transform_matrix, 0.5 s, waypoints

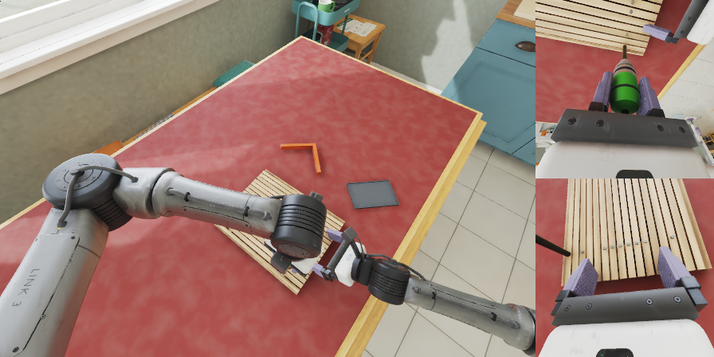R 404 -150 48, 54 66 -53, 78 -63 0, 94. L 351 -47 187, -1 0 -100, -63 -78 0, 37. Base. Head 0 58. Camera 230 0 685, 54 0 -84, 0 -100 0
right matrix: 0.333 0.776 0.536 0.404 0.409 -0.631 0.659 -0.150 0.849 0.000 -0.528 0.048; gripper: 0.094
left matrix: 0.777 -0.630 -0.005 0.351 -0.630 -0.777 0.003 -0.047 -0.006 0.001 -1.000 0.187; gripper: 0.037
base: 0.000 0.000 0.000
head: -0.004 1.006

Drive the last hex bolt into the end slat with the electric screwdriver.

right matrix: 0.335 0.776 0.535 0.403 0.410 -0.631 0.658 -0.150 0.848 -0.001 -0.530 0.047
left matrix: 0.772 -0.636 -0.003 0.350 -0.636 -0.772 0.004 -0.046 -0.005 -0.001 -1.000 0.183; gripper: 0.028
head: -0.007 1.006
